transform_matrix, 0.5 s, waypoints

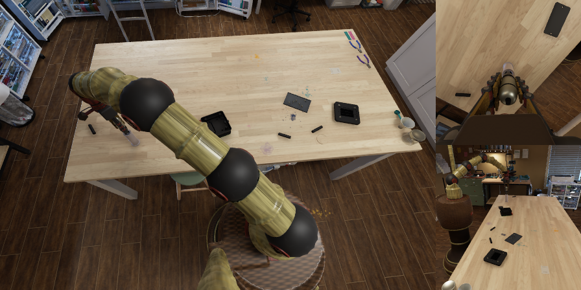R 534 597 176, 0 -1 -100, -78 -62 1, 32. Base. Camera 40 196 967, 41 -4 -91, -9 -100 1
matrix: 0.622 -0.783 -0.004 0.534 -0.783 -0.621 -0.013 0.597 0.007 0.011 -1.000 0.176; gripper: 0.032
base: 0.000 0.000 0.000

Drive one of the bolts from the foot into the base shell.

matrix: 0.622 -0.783 -0.005 0.535 -0.783 -0.622 -0.013 0.577 0.007 0.012 -1.000 0.274; gripper: 0.000
